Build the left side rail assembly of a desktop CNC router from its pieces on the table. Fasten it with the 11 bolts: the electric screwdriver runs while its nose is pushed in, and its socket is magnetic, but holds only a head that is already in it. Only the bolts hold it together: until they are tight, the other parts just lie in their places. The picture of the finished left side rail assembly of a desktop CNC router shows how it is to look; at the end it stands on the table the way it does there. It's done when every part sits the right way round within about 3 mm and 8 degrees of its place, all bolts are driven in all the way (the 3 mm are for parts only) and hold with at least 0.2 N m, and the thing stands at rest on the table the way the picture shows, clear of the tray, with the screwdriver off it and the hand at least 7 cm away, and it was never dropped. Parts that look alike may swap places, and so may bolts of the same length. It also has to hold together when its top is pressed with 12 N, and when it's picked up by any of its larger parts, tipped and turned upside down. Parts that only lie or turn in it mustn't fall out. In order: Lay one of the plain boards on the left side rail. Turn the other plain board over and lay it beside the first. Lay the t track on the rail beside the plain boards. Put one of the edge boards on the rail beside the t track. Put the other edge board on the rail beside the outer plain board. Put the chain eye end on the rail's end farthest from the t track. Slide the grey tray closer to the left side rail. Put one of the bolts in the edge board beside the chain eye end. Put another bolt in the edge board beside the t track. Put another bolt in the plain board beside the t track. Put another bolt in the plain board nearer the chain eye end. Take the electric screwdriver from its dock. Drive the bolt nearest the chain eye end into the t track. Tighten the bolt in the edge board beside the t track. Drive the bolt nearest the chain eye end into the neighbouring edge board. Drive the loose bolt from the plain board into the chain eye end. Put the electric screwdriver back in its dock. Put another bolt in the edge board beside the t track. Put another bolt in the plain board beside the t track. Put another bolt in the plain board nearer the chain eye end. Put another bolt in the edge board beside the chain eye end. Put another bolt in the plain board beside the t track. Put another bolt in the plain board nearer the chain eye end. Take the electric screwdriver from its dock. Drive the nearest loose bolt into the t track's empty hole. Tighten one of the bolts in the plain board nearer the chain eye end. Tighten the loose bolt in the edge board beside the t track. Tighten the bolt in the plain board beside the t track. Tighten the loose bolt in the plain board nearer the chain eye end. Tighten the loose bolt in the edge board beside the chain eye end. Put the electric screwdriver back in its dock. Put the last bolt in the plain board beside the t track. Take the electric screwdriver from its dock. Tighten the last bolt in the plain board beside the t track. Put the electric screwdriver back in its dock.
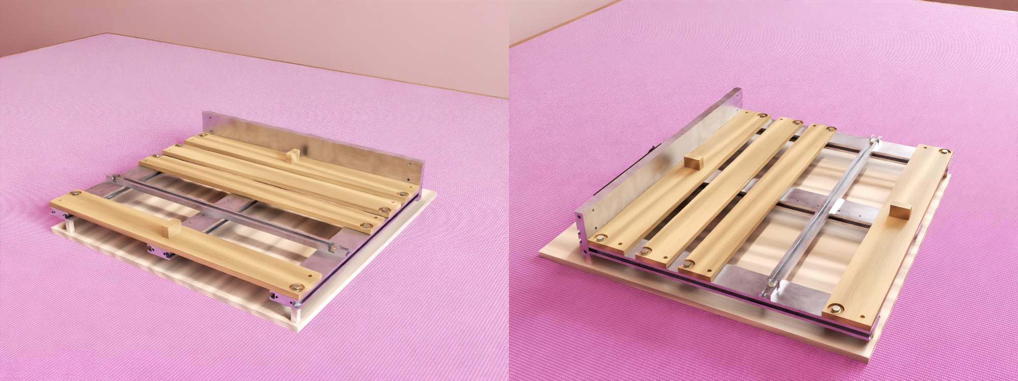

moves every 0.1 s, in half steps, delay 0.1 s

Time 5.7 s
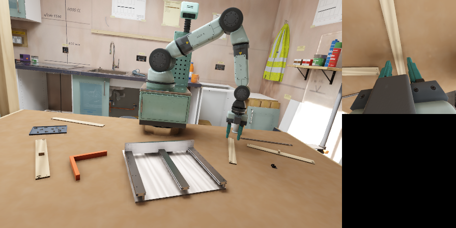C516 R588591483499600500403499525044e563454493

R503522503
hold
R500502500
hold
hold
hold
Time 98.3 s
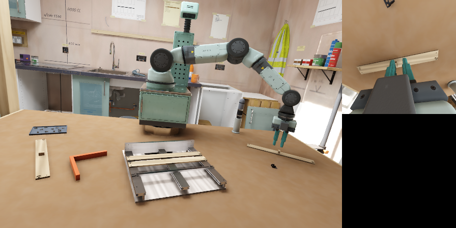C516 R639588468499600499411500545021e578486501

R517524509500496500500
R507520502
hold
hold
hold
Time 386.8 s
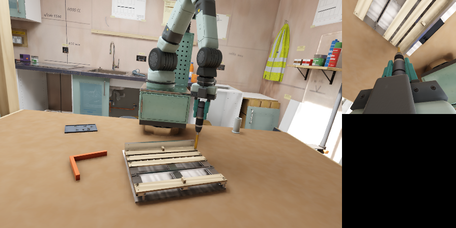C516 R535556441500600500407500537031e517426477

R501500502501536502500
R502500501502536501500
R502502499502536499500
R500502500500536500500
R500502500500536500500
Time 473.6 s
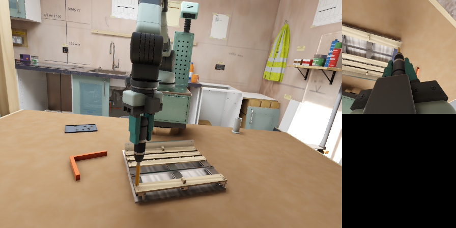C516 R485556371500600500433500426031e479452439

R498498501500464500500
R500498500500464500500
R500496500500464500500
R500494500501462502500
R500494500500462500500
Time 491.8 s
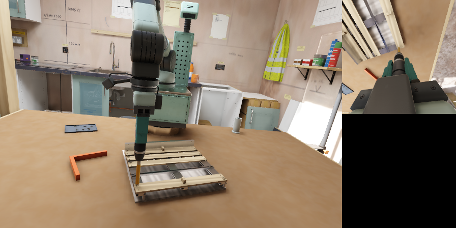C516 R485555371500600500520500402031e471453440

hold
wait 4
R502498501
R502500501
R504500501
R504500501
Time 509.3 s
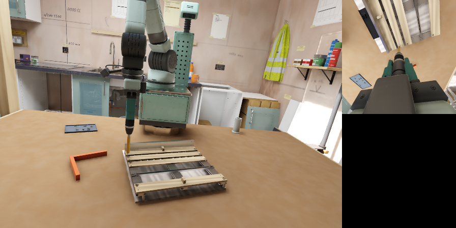C516 R470553412500600500520500402031e465432463

hold
R501500498
hold
R502500499
hold
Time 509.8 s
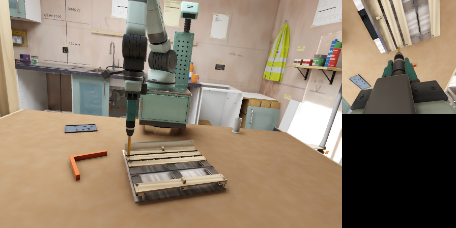C516 R471555411500600500520500402031e466432462

R500500500
R500500500
R500500500
R500500500
R500500500
R500500500
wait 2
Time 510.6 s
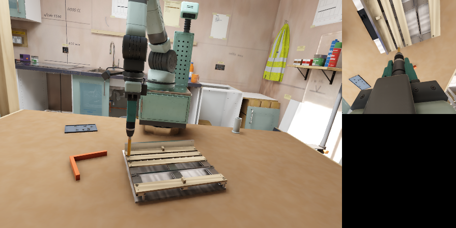C516 R471555411500600500520500402031e466433462

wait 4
R501500502
R502502499
R503500497
hold
R499500498
R497502497
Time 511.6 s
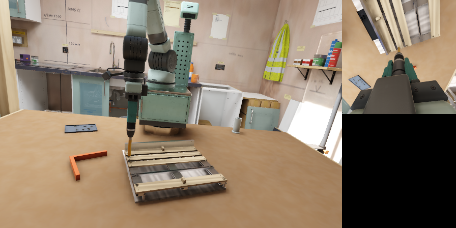C516 R471556411500600500520500402031e466433461

R495500497
R496500499
R496500501
R496500501
R497500503
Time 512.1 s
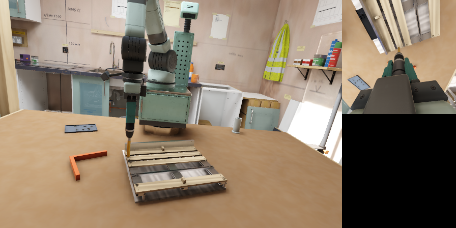C516 R470556411500600500520500402031e465433461

R497500505
R498502507
hold
R502500506
R504502505
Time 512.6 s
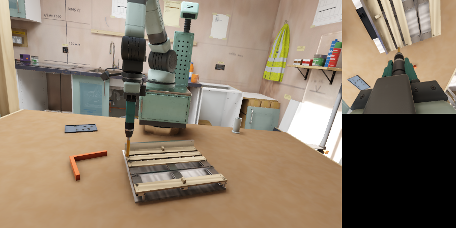C516 R470556411500600499520499402031e465433462

R506502505
R505502503
R506500500
R506500498
R505502494
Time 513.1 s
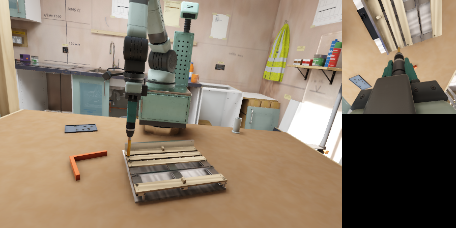C516 R471556412499600500520501402031e466433462

hold
R503500495
R501500496
R498500499
R498500501
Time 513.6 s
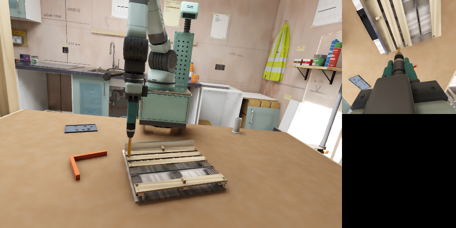C516 R471556411499600501520501402031e466433461

R496500501
R496500501
R496502499
R498500499
hold
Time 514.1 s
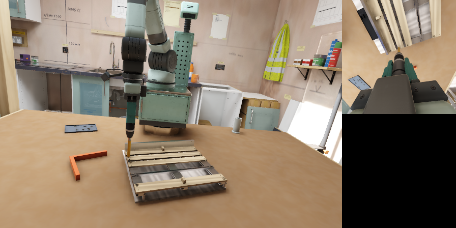C516 R470556411501600501520501402031e465433461

R500500500
R502500499
hold
hold
hold
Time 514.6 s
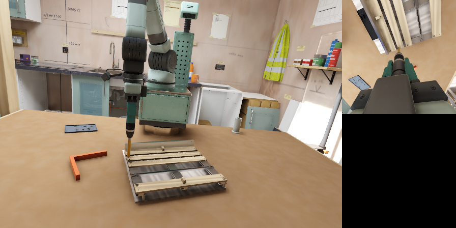C516 R471556411500600501520501402031e465433461

hold
hold
hold
hold
hold
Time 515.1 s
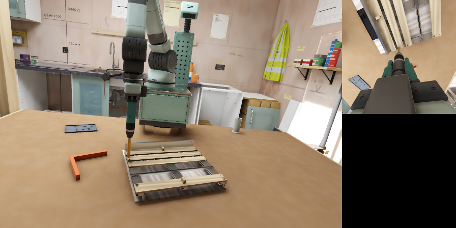C516 R471556411500600501520501402031e465433461

hold
R500500500
hold
hold
hold
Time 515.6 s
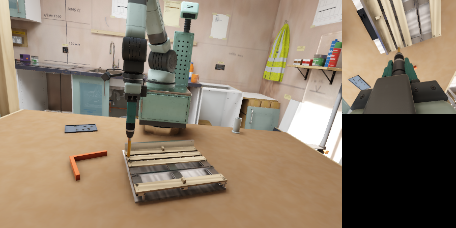C516 R471556411500600501520501402031e465433461

hold
R500498500
hold
hold
hold
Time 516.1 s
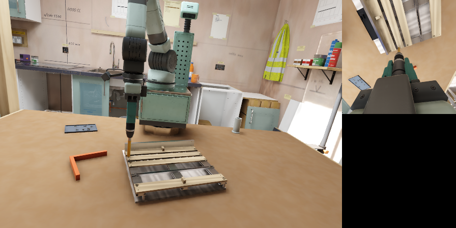C516 R471556411500600501520501402031e465433461

hold
Re484504503
hold
hold
hold
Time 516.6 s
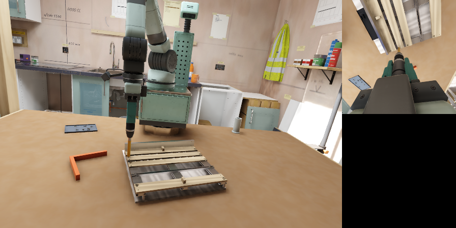C516 R471556411500600501520501402031e463434462

hold
hold
R500496500
hold
R500498500
hold
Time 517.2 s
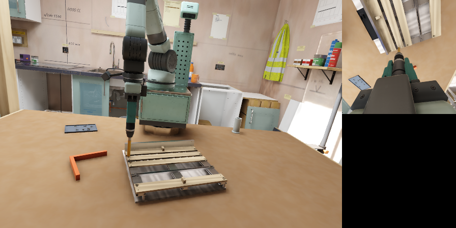C516 R471556411500600500520500402031e463434462

hold
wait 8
R500498500500494500500
R500496500500480500500
R500498500500468500500
R500498500500464500500
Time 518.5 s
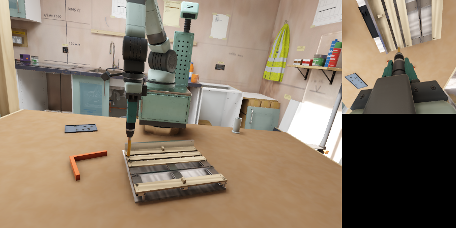C516 R471556411500600501529501404031e463434462

R500498500500462500500
R500498500500462500500
R500498500502462499500
R500498500502462499500
R500498500500464500500
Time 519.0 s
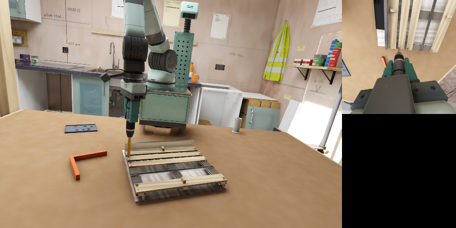C516 R471556411500600501561501421031e459435462

R500498500500464500500
R500498500500464500500
R500498500500464500500
R500498500500462500500
R500498500500462500500
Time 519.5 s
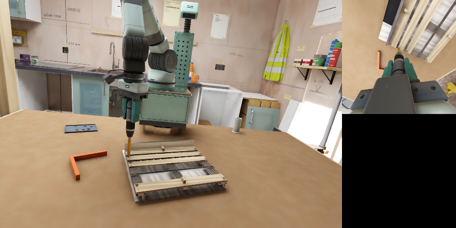C516 R471556411499600501584501446031e456436463

R500498500500462500500
R500498500500464500500
R500498500500470500500
R500498500500484500500
hold
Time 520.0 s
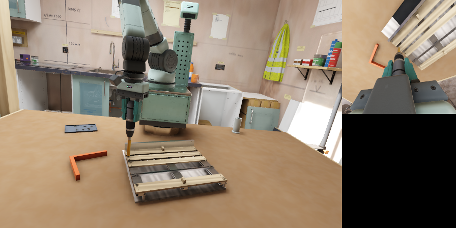C516 R471556411499600501597501474031e453437463

hold
hold
hold
hold
R500496500
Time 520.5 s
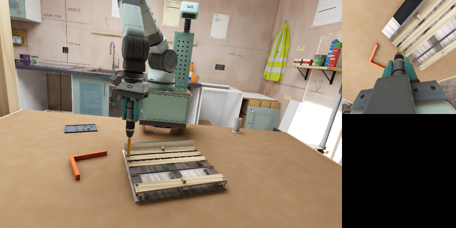C516 R471556411499600501597501475031e452437463

hold
R500494500
hold
R500496500
R500496500
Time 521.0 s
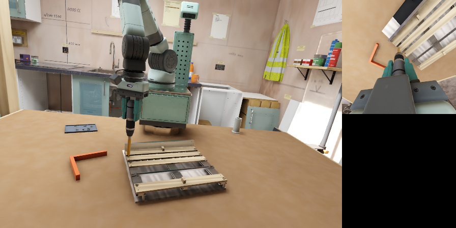C516 R471555411499600501597501475031e452437464

hold
hold
hold
hold
hold
hold
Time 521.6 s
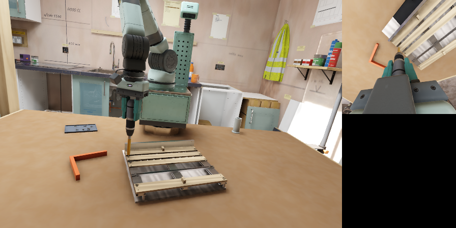C516 R471555411499600501597501475031e452437464

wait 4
R499492502500504500500
R499488504500512500500
R497486509500524500500
R495490512500534500500
R494492514499540498500
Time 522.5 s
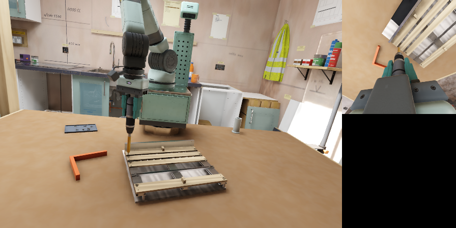C516 R470553413499600501593501462031e454435466

R493492517500546500500
R491492517500550500500
R495494516500548500500
R495494516500548500500
R493494517500548500500
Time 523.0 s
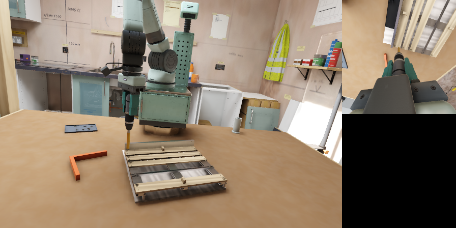C516 R468551417500600501568501426031e457431469

R493496517500544500500
R494496514500542500500
R495498512500536500500
R495500510500528500500
R496502507500520500500
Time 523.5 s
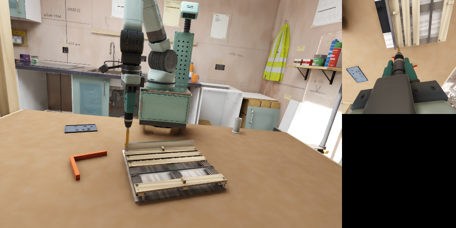C516 R467551421501600500535500406031e461428472

R499504502500512500500
R501504502500506500500
hold
hold
hold
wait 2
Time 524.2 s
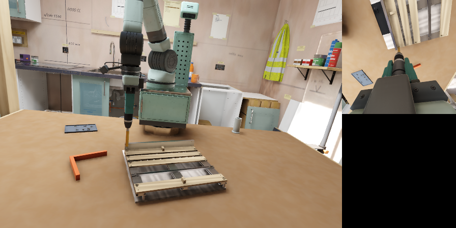C516 R466552422501600500527500404031e462428471

hold
hold
hold
hold
hold
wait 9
